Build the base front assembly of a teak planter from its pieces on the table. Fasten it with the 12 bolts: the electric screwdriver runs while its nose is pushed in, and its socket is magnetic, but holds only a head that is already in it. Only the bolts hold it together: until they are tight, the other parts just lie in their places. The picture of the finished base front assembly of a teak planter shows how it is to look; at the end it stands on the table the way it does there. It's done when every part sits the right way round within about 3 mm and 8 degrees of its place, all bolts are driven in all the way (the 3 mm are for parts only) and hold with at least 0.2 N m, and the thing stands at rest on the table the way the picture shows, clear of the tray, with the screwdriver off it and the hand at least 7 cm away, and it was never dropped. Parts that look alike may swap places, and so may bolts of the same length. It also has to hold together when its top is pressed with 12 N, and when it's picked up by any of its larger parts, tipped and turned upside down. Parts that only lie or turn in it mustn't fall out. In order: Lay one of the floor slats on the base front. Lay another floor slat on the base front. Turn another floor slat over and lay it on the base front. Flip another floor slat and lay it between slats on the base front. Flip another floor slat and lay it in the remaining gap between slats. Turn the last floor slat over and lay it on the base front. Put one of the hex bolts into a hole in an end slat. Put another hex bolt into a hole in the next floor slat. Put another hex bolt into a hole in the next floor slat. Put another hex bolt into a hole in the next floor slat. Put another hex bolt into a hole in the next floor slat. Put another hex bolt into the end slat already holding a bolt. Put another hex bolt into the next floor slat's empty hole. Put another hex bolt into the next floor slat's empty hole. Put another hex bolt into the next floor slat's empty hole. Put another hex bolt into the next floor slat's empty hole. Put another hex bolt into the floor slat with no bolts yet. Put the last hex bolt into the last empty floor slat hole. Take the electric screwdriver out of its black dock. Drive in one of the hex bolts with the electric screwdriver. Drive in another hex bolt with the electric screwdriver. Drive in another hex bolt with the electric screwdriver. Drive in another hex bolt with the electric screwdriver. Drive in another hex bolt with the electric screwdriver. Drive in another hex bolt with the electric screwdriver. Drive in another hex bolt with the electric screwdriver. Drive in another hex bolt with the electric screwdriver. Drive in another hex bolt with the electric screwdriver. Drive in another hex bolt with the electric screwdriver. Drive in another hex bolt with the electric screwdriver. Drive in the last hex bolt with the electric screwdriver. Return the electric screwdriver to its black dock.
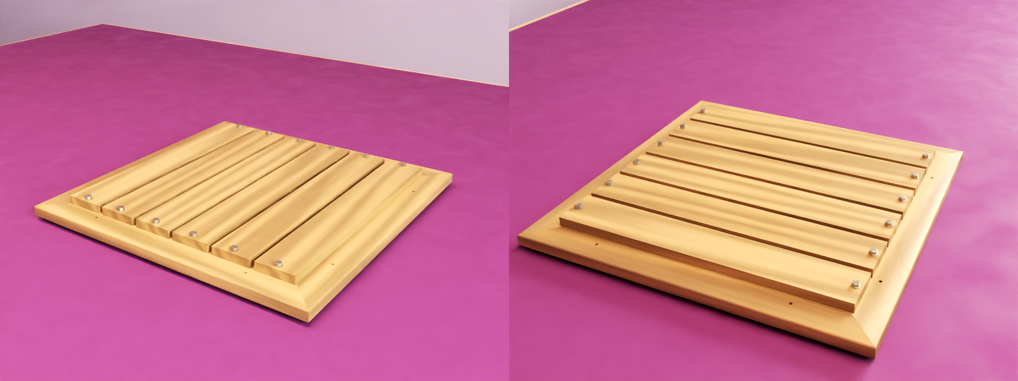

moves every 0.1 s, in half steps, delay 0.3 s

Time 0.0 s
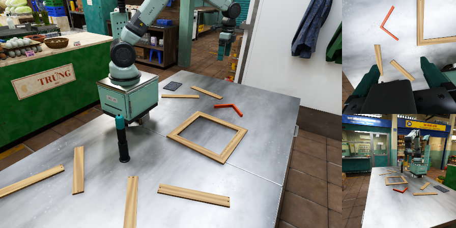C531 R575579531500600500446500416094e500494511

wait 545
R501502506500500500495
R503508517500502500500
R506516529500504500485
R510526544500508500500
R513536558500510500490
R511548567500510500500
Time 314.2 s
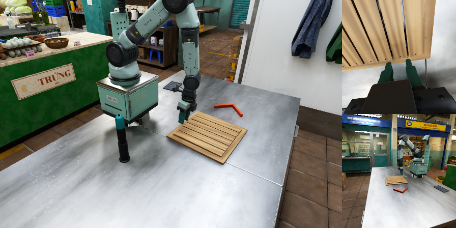C531 R519643471487599509441500419031e508505466

R496498595511498515500
R495498600511498515500
R493498596511498515500
R491498596511498515503
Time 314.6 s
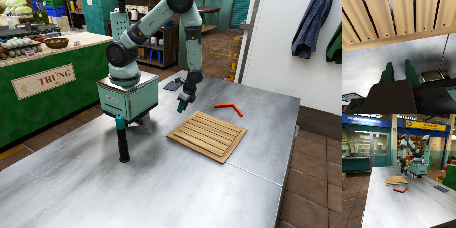C531 R518641493476596517442500419027e512506473

R489498605513500516500
R491498606511500515500
R498498604512498514495
R498498599512498514500
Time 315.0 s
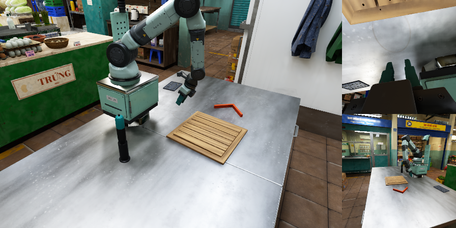C531 R516640514465590524443500418027e517510481

R497498598511498515500
R497500601511500515500
R497504601511500515500
R494506599511498515500e526554536
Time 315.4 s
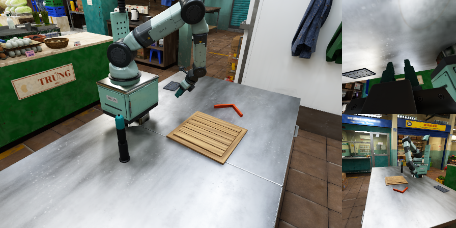C531 R515640535455584530444500417025e523517490

R494506599511498515500
R494506599511500515500
R493508596511500515500
R492510597511498515500
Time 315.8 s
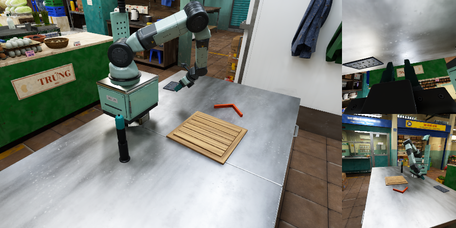C531 R514640559444575536445500416025e528527499

R494508599510498514500
R497510598510500514500
R498514596511500515500
R500518586511500515500
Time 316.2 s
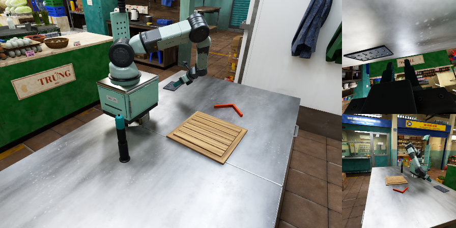C531 R512642578436565541446500416025e532541510

R500522569509500511500
R499524546506500509500
R499526522505500506500
R501522506
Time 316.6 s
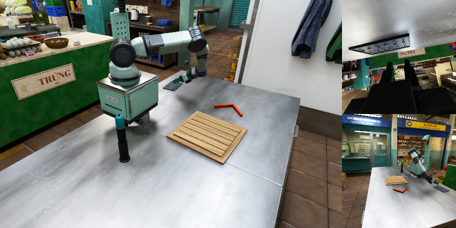C531 R511644600429554544447500415025e532556523

hold
hold
hold
R500500500
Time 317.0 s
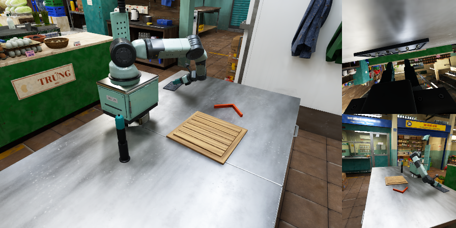C531 R511650608425547546448500415025e531566527

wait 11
R500504500499500502487
R498514499
R498520499
R503520500
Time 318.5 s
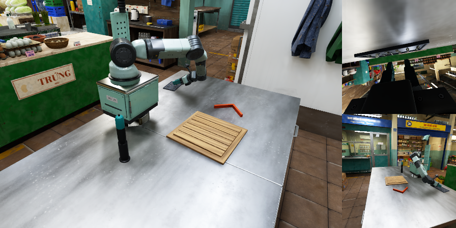C531 R511650608425548546447500415025e531566527

R503520500
R501516498
R500510500
R500506500
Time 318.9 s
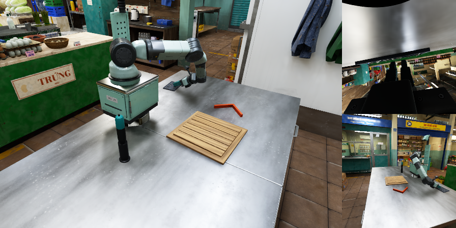C531 R511654608425547546447500415012e531569528

hold
hold
R498500499500500500488
hold
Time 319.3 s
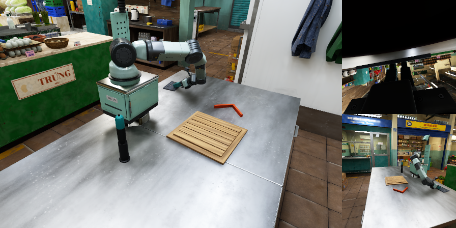C531 R512656608425547546447500415012e531572528

R500500500
hold
hold
hold
hold
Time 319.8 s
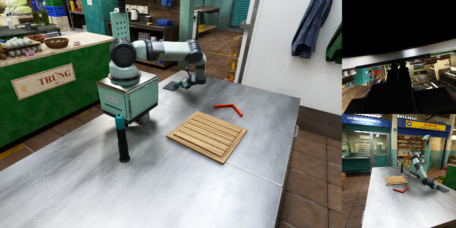C531 R512656608425547546447500415006e531571528

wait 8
R500494500
R500482500498500496500
R503468492496500492500
R509456474494500488500
R513454450492500487500
R519460425489500485500
R522472410489498485500
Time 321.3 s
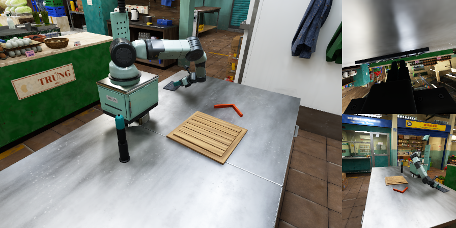C531 R511654607426549546447500415006e531566527

R524478404490498483500
R525484403488500482500e495434445
R526486405487500484500
R526490405489498485500
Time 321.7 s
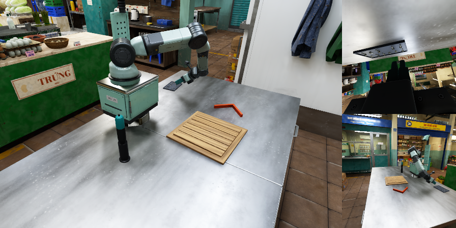C531 R516644592433561542447500415006e532548518

R523494406490498483500
R523494406490500483500
R525492403488500482500
R525494400487500484500
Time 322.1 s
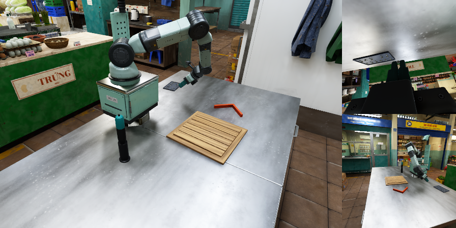C531 R521641571442573536447500415006e531534506

R523496401489500485500
R525496403490498483500
R525498403488498482500
R525498403488500482500
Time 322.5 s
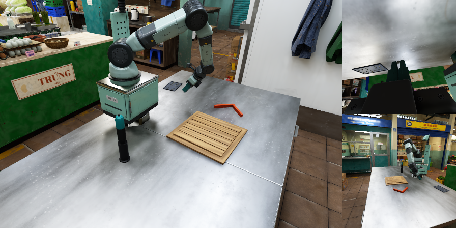C531 R526640552451582531447501415006e526523498

R527498404488500482500
R526496401488500482500
R523492401489500485500
R522492400489500485500
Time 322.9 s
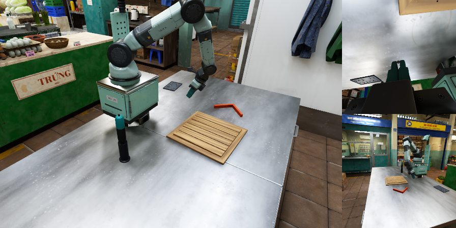C531 R532639528464590523448501415006e522515490

R523494401488500482500
R523496406488500482500
R523498406488500482500
R526498405490500483500
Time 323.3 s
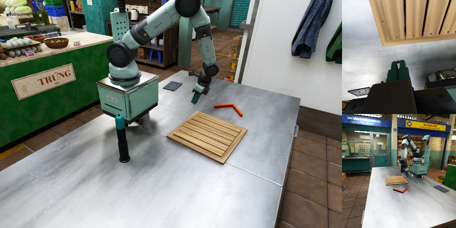C531 R538638506476596516448501415006e517509483

R527498406490500483500
R528500402488500482500
R528502402488500482500
R527502404487500484500
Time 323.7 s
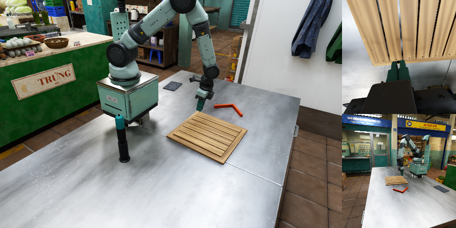C531 R543637485489599508448501415006e513506477

R526502405488500482500
R524502407490500483500
R525504403490500483500
R525506403488500482500
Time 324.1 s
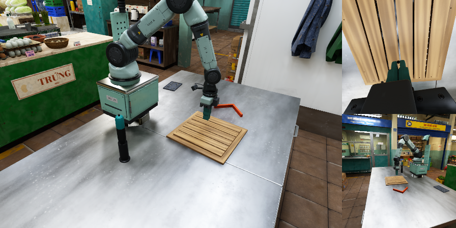C531 R549637464502600499448501415006e511506470

R524508404488500482500
R523510409490500483500
R518514419490500483500
R511518439490500486500
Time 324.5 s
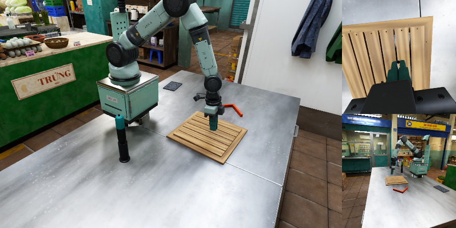C531 R555638442515598492448501414006e509509461

R507524466493500490500
R503522485496502492500
R500512497
R500502500498500499500
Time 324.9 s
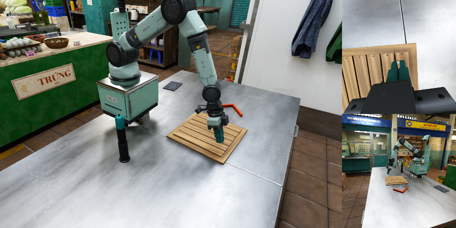C531 R558641425527595485449501414006e508514453

hold
hold
hold
hold
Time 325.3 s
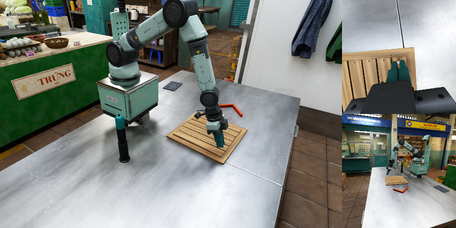C531 R559644423530594483448501415006e510517452

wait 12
R500510500
R500520500
R502524501
R502524501
R500520500
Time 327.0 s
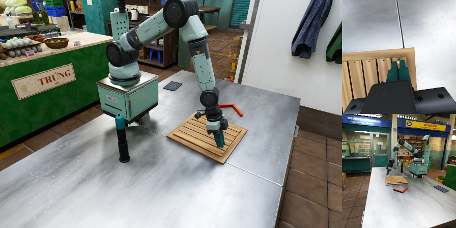C531 R559645423530594483448501415006e510517452

R500516500
R500512500
R500506500
R500504500
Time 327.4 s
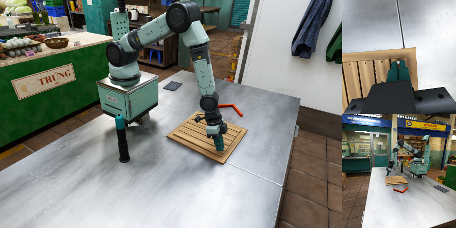C531 R559650423530594482448501415006e512521452

R500504500
R500504500
R500504500
R500504500
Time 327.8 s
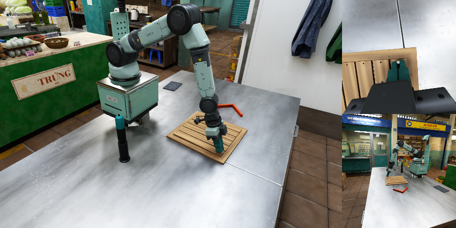C531 R559652423530594482448501415006e513523452

R500504500
R500504500
R500504500
hold
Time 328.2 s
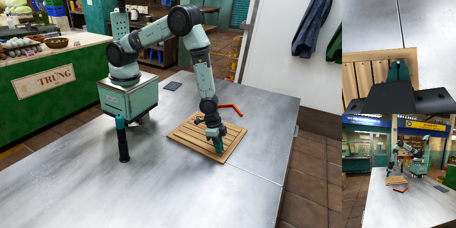C531 R559653423530594483448501415006e514523452

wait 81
R500500500500500500514
R500500500500500500504
hold
hold
hold
hold
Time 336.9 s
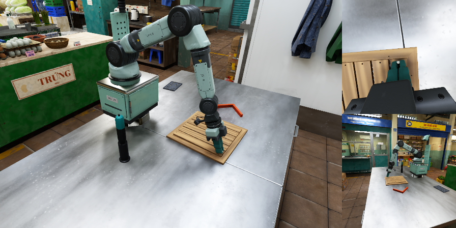C531 R559653423530594482448501415008e514523452

hold
R500494500
R501488498
R500478500502500501500
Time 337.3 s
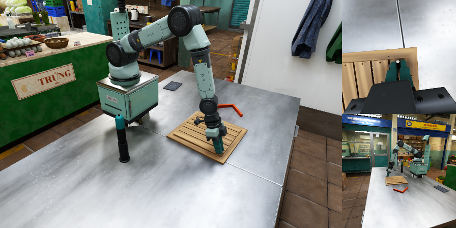C531 R559653423530594482448501415010e514523452

R499470504504500505503
R494466523507500510500
R484466547510498514506
R476470571510498517500
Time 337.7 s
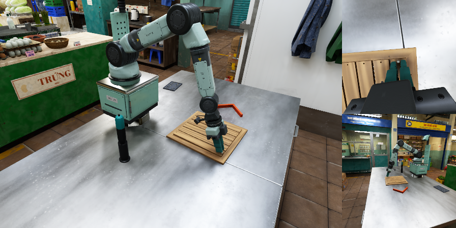C531 R559650423530594483448501415010e512521451

R472478588509498519503
R470486594510500517500
R468490597512500518503
R468492593512498518500
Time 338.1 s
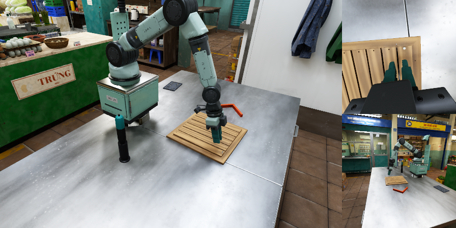C531 R556643433520597489449501414016e509514455

R468492597512498518500
R470494594510498517500
R468496597511498520503
R467496599511500520500e510494544
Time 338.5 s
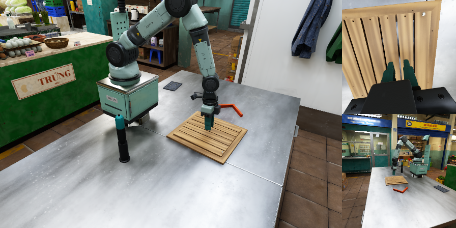C531 R549640454507600497449501414022e510509465

R465494598512500518500
R465496598510498517500
R467498599510498517500
R469500598512498518500
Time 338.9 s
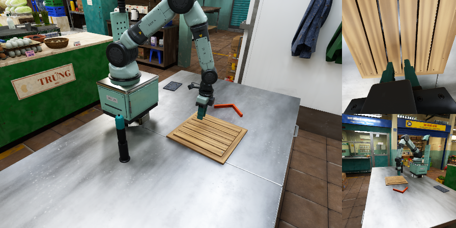C531 R542639475494600504450500413025e512506475

R468502597512498518500
R468502597510500517500
R471500597510500517500
R472500598511498520500
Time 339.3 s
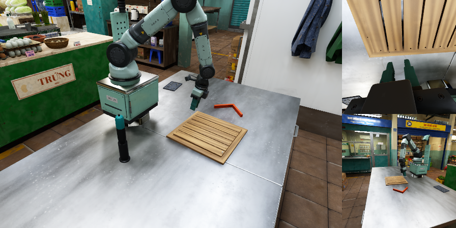C531 R534638497480597512451501413025e514507483

R471500600511498520500
R473498596510500517500
R476498593510500517500
R472498591512498518500
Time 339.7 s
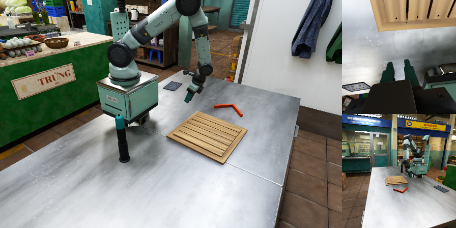C531 R528639515469593518451500413025e518510490

R469500596512498518500
R469500596510500517500
R469502596510500517500
R467504594510500517500
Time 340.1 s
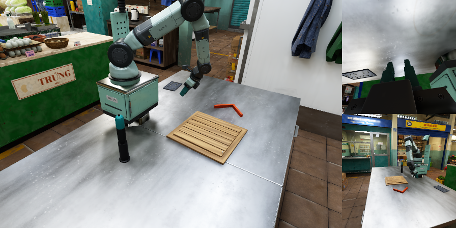C531 R521638539454586525453500412025e522516498

R463506597510498517500
R464508599512498518500
R469512598512500518500
R471514592509500519500
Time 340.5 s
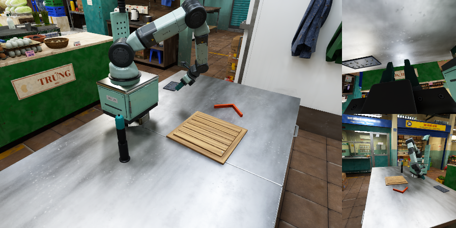C531 R514639560444577530453500412025e526524506

R470514591509500519500
R471516592510500517500
R476518593510500517500
R481520582508500516500
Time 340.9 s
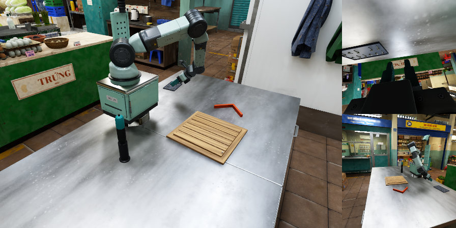C531 R508641579434567534454500411025e530537517

R483524566510500514500
R489526544506500512500
R496526517504500508500
R498518503
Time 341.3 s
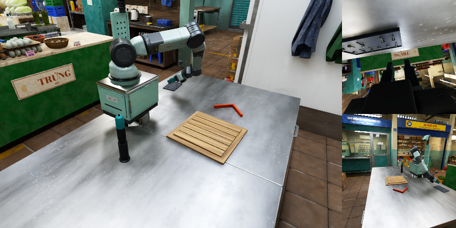C531 R501645599426555538455500411025e530552528

R500508500502500501500
hold
hold
hold
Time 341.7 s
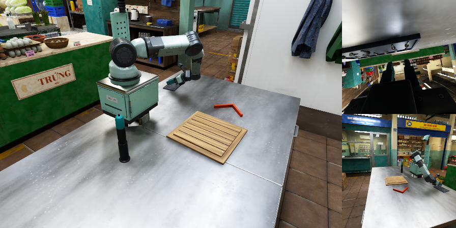C531 R499650607421547539455500411025e530562531

hold
hold
hold
hold
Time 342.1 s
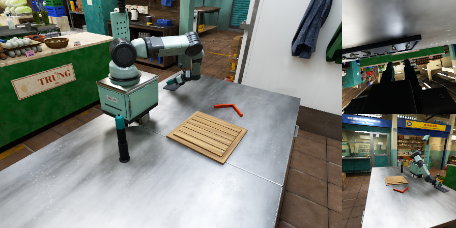C531 R499650607421547540455500411025e530562531

hold
hold
hold
R500500500500500500487
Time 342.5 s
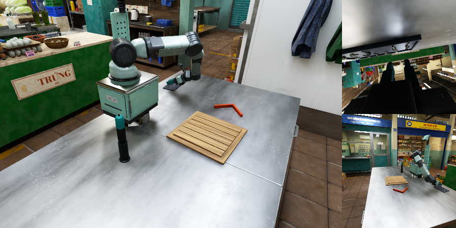C531 R499650607421547540455500411025e530562531

R500506500500498500500
R500514500500494500500
R498520499500492500500
R500524500
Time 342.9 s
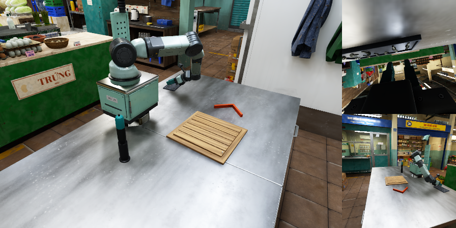C531 R499650607421547540455500411021e530562531

R500520500
R500516500
hold
hold
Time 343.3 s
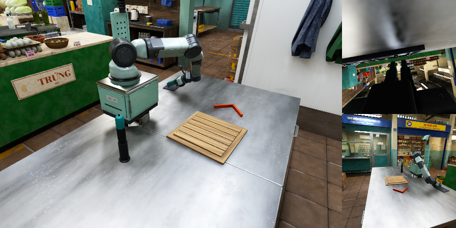C531 R499654607420547536459500409012e529566534

R500502500500500500488
hold
R500500500
hold
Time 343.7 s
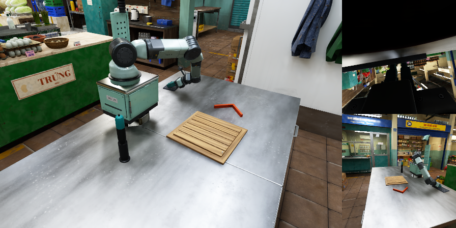C531 R499656607420547536459500409012e528568534

hold
hold
hold
hold
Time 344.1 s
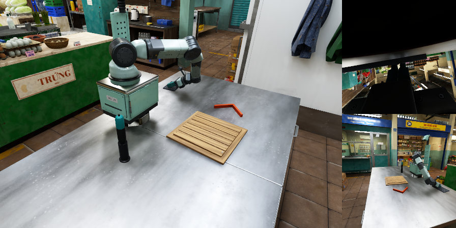C531 R499656607420547536459500409006e528568534

hold
hold
hold
hold
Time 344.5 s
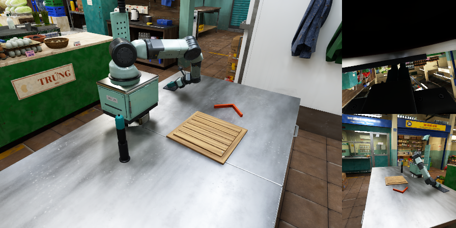C531 R499656607420547536459500409006e528568534

hold
R500496500
R500484500500500497500
R502468494496500495500
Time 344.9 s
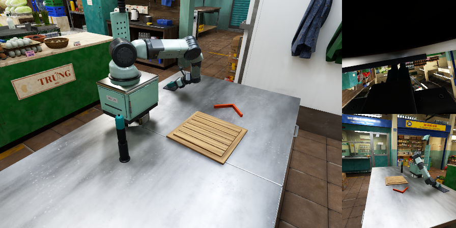C531 R499656607420547536459500409006e528568534

R507456480494500491500
R513454460493500485500
R525462437493500483500
R532472417491498481500
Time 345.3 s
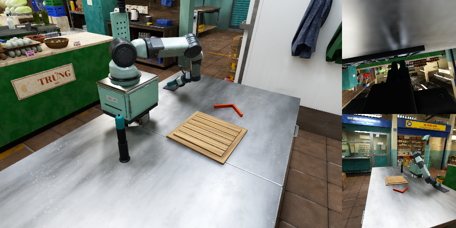C531 R500653607421549536459500409006e529564534

R534480407491498481500
R534482407491500481500
R534484404491500481500
R530486409491498481500
